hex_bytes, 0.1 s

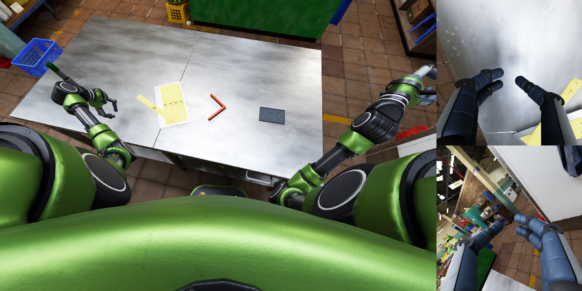R 631 352 330, 94 5 33, 23 61 -76, 19, tips 0 -19 145, 12 17 146, -12 17 147. L -581 721 475, 0 100 0, 41 0 91, 19, tips 0 19 145, 12 -18 147, -12 -18 147. Base. Camera 1539, 0 93 36, 100 0 0

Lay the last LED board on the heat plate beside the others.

800800800800800800D9B800800800800800800800800800800800800800800800D88800800800800800800800800800819802772
